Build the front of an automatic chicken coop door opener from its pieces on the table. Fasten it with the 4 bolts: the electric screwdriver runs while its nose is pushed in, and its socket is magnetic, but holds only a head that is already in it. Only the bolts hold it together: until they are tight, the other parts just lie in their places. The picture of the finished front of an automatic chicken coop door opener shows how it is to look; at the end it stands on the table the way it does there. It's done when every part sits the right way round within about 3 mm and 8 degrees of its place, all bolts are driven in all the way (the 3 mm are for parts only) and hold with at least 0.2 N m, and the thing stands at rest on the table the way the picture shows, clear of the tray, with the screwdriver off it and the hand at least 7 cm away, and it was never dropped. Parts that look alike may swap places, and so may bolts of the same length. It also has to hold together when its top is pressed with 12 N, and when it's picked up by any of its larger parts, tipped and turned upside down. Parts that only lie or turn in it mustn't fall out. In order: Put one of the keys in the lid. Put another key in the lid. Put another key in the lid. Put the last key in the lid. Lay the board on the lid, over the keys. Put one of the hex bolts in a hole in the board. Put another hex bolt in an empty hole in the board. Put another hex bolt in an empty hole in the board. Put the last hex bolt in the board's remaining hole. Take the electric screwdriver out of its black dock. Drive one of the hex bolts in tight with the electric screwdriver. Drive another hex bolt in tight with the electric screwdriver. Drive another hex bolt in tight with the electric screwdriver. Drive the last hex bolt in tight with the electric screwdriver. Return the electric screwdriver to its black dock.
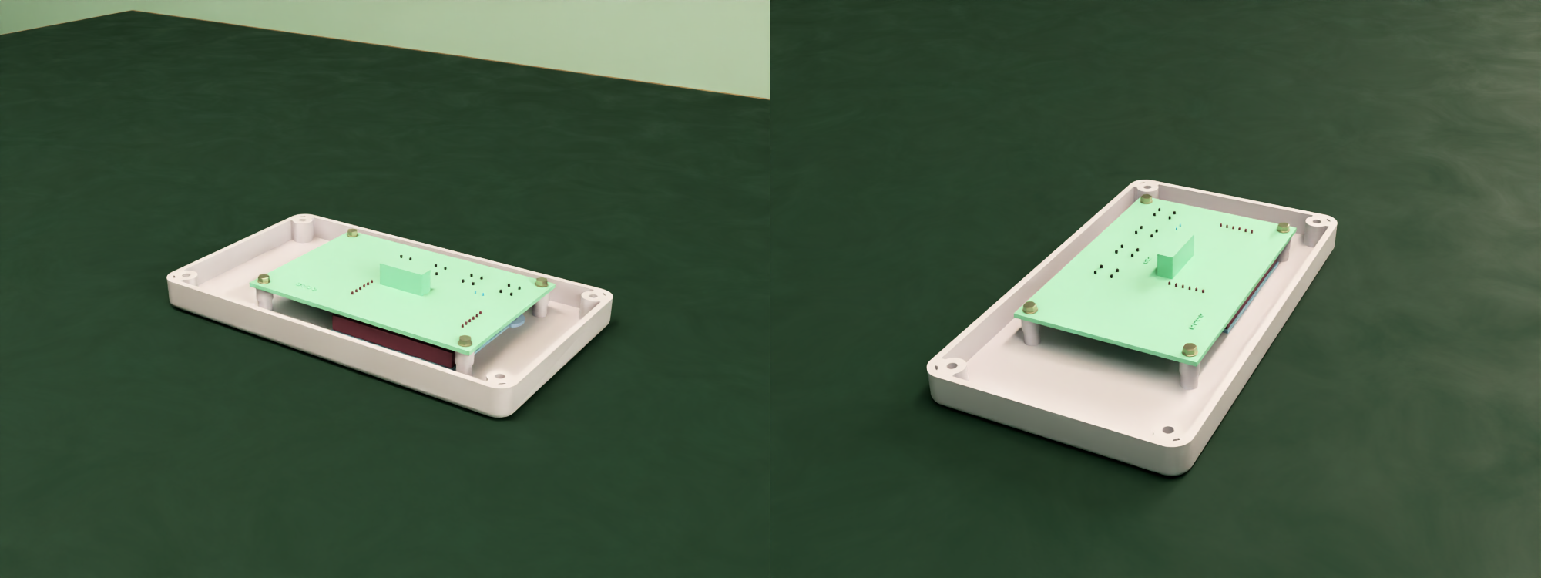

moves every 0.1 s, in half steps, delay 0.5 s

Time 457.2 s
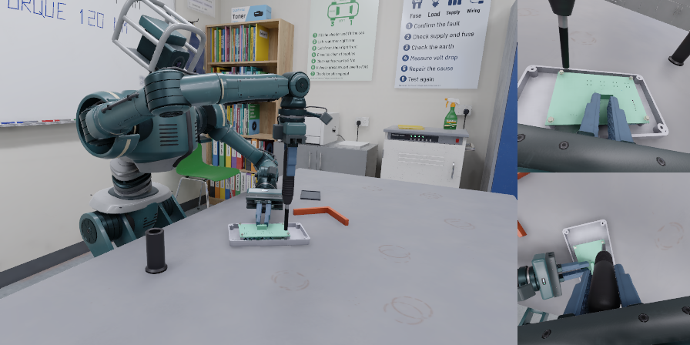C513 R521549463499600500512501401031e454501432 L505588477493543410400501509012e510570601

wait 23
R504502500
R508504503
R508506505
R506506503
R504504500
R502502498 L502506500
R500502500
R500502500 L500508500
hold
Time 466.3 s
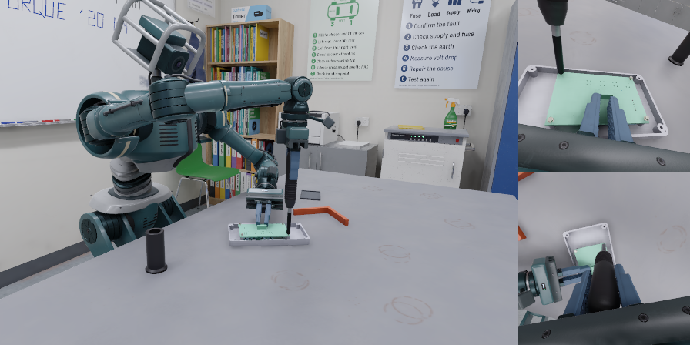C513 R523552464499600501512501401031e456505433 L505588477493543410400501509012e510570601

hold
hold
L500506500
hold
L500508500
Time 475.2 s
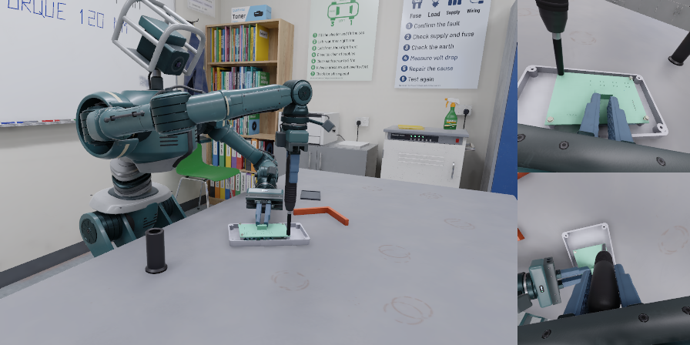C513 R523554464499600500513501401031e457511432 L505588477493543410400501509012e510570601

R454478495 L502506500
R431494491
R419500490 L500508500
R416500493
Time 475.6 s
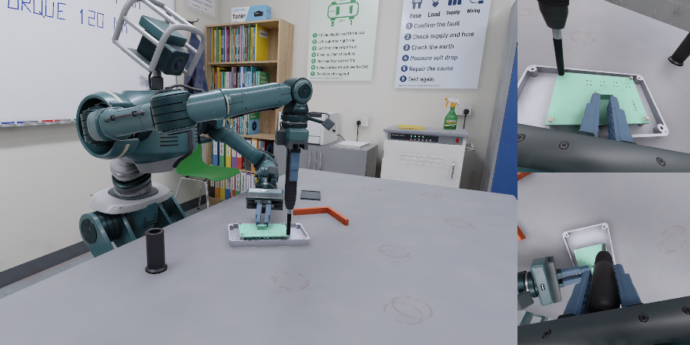C513 R523552464499600501512501401031e456510432 L505588477493543410400501509012e510570601

R418500496 L500506502
R422500494
R434500493 L502508502
R452502495
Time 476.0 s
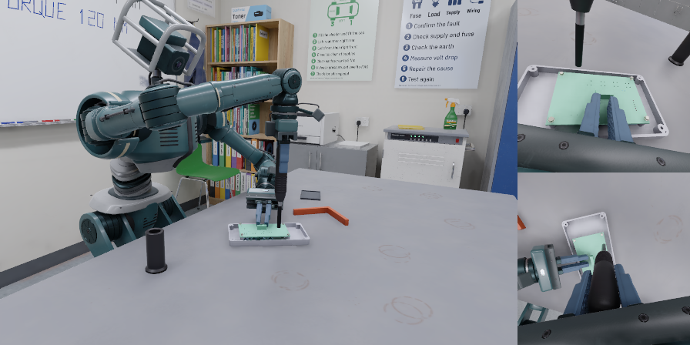C513 R512548463499600500512500401031e448509424 L505588476492543410400501509012e510570601

R474506497
R488508499
hold
hold
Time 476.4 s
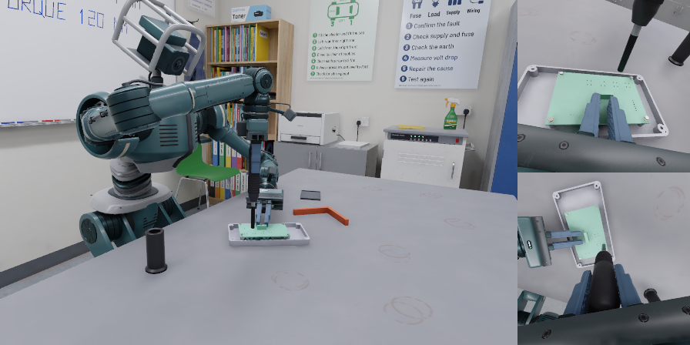C513 R497548462499600500513500401031e440509417 L505588477493543410400501509012e510570601

hold
hold
hold
hold
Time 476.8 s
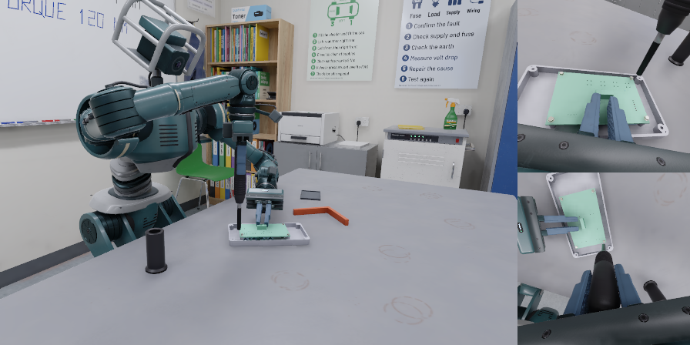C513 R490549461499600500513500401031e435511414 L505588477492543410400501509012e510570601

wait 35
R502500498
R508502499
R512506499
R512506501
R508504501
R504502498 L500506500
R502502498
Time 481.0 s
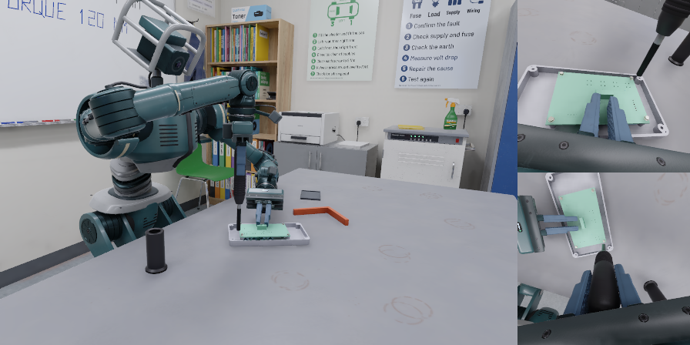C513 R490549461499600500513500401031e435511414 L505588477492543410400501509012e510570601

R500502498
R500502500
R500502500
hold
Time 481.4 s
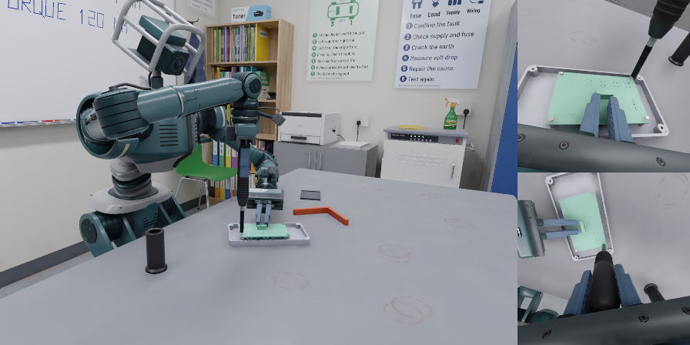C513 R492551461498600500513501401031e436511415 L505588477492543410400501509012e510570601

R500500500
R500502500
hold
hold
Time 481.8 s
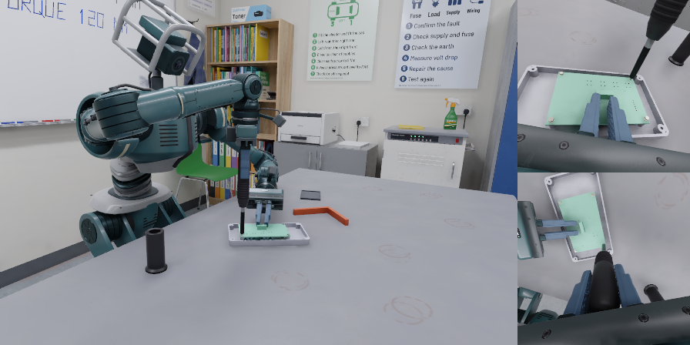C513 R492551461499600500512500401031e436512414 L505588477493543410400501509012e510570601

hold
hold
hold
hold
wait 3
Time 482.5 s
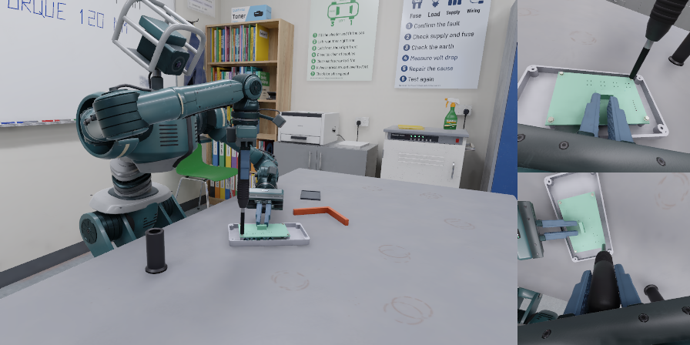C513 R492552461499600500512500401031e436512414 L505588477493543410400501509012e510570601

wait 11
R500500500
R500498500
R498498498
hold
hold
R500500498
R502500498
hold
R504500500
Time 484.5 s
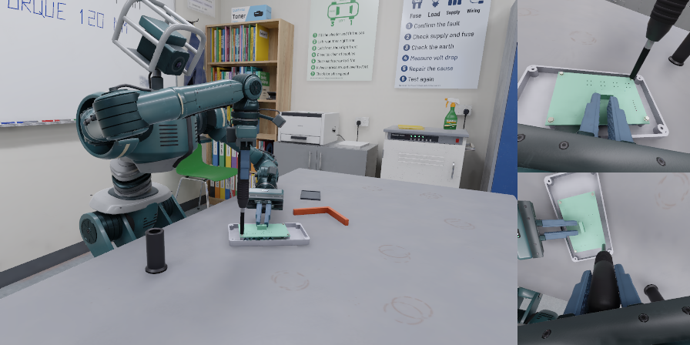C513 R492552461499600500512500401031e436512414 L505588476493543410400501509012e510570601

R504500502
R502500502
R500500502 L502508502
R500500502
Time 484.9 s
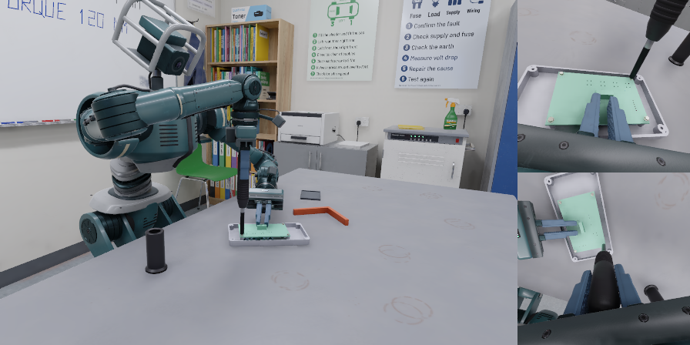C513 R492552460499600501512501401031e436512414 L505588477493543410400501509012e510570601

R500500502
R498500502
hold
R498500500
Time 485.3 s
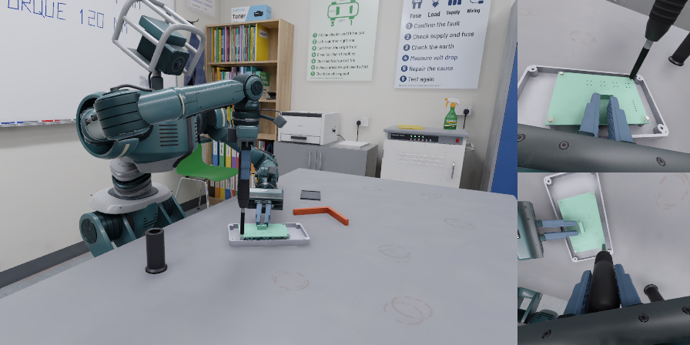C513 R493552461498600500512500401031e437512415 L505588476493543410400501509012e510570601

R498500498
hold
R498500498
R500500500
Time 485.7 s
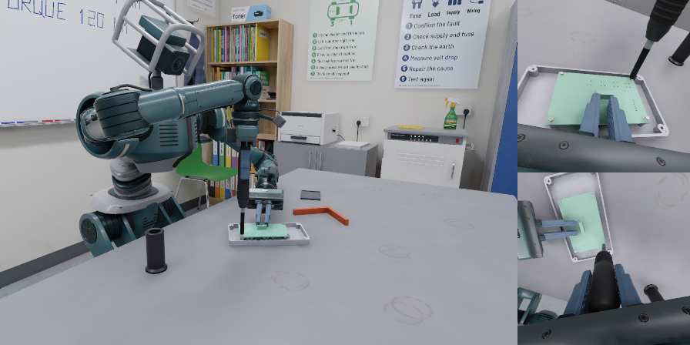C513 R492552461499600500513500401031e436512415 L505588477493543410400501509012e510570601

R502502500
hold
R502500500
hold
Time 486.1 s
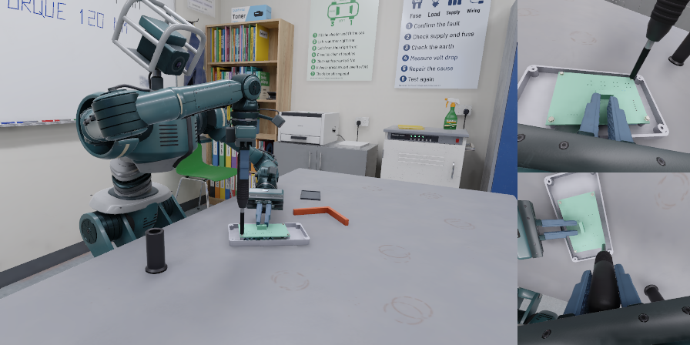C513 R492552461499600500512500401031e436512414 L505588477493543410400501509012e510570601

hold
L500506500
hold
Re512540501
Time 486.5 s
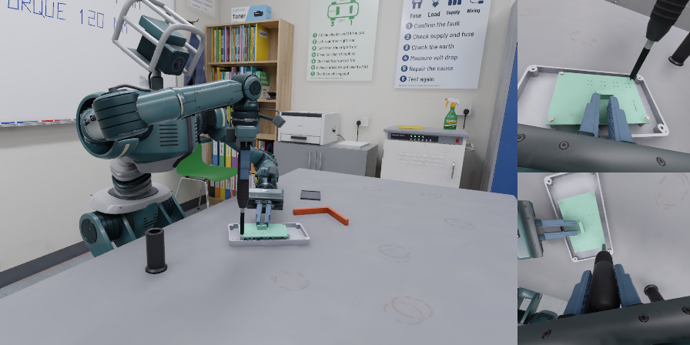C513 R492552461499600500512500401031e436512414 L505588477493543410400501509012e510570601

L500508502
hold
hold
hold
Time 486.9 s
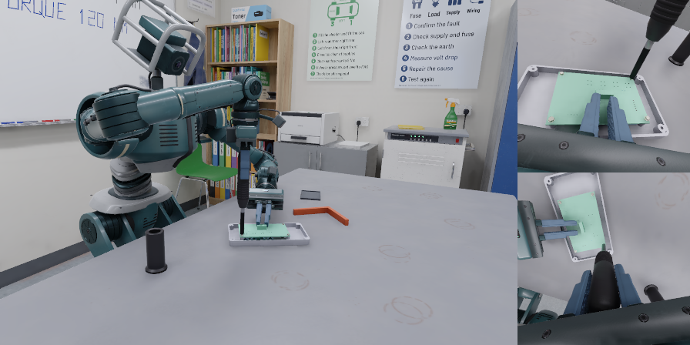C513 R492552461499600500513500401031e436512414 L505588477493543410400501509012e510570601

hold
hold
hold
hold
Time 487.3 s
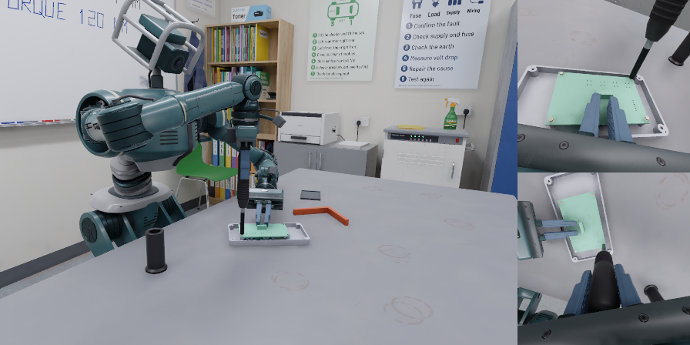C513 R492552461499600500513500401031e438517415 L505588477493543410400501509012e509570601

hold
hold
hold
hold
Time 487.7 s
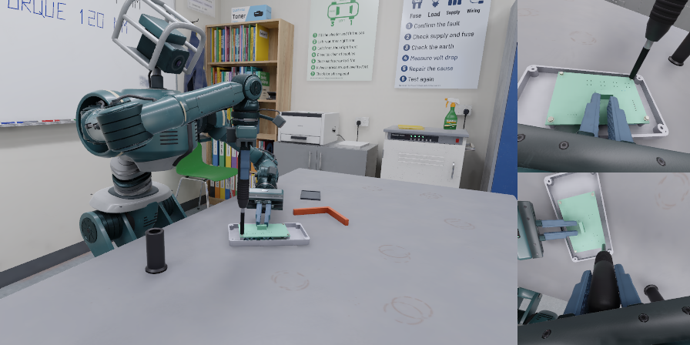C513 R492552461499600500513500401031e438517415 L505588477493543410400501509012e509570601

hold
hold
hold
hold
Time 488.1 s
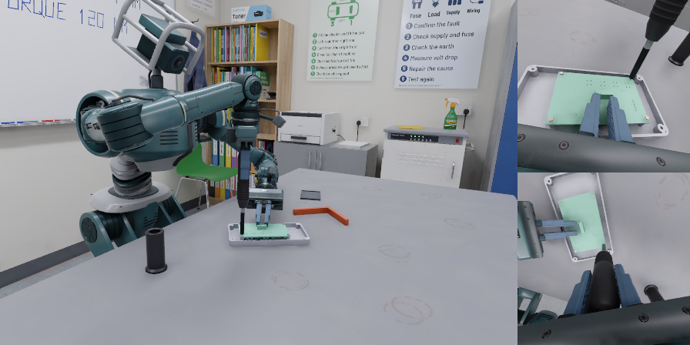C513 R492552461499600500513500401031e438517414 L505588477493543410400501509012e509570601

R500502500
R500506500
R500512500
R500514498
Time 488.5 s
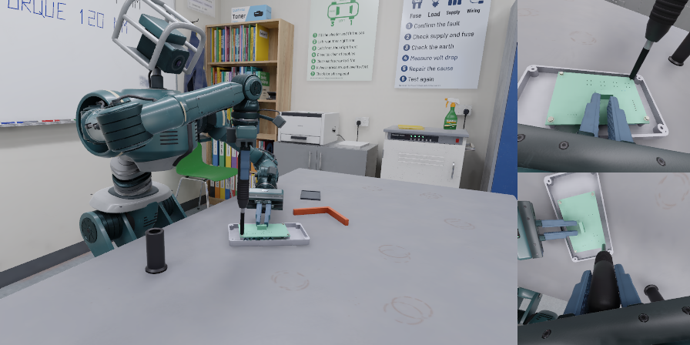C513 R492552461499600500513501401031e438517414 L505588477493543410400501509012e509570601

hold
R502510500 L502506500
R502510500
L502508500
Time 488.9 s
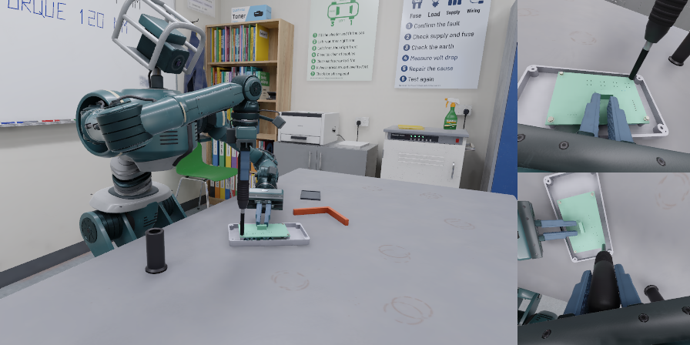C513 R492552461499600500513500401031e438517414 L505588477493543410400501509012e509570601

R500510498
hold
R500512500
hold
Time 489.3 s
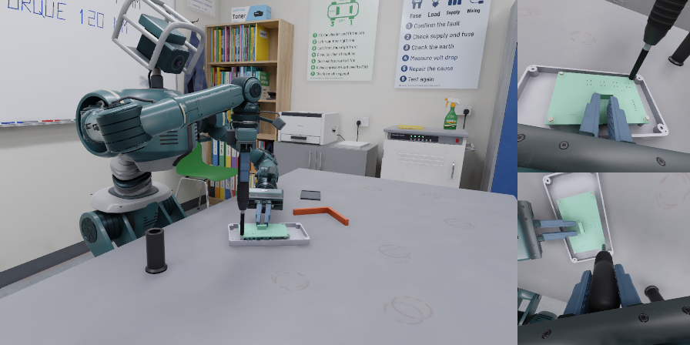C513 R492553461499600500513500401031e437518414 L505588477493543410400501509012e509570601

hold
hold
hold
R502512498
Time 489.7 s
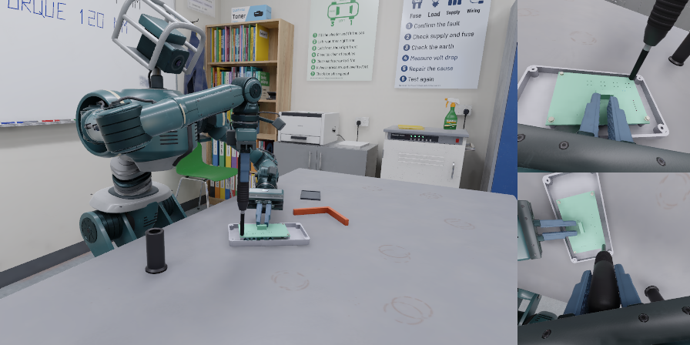C513 R492553461499600500513501401031e437518414 L505588477493543410400501509012e509570601

hold
hold
R500512500
hold
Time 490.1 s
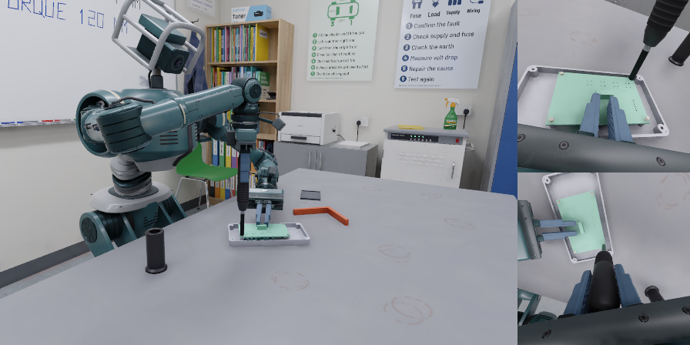C513 R492554461499600500513500401031e437518414 L505588477493543410400501509012e509570601

hold
hold
hold
R500512498
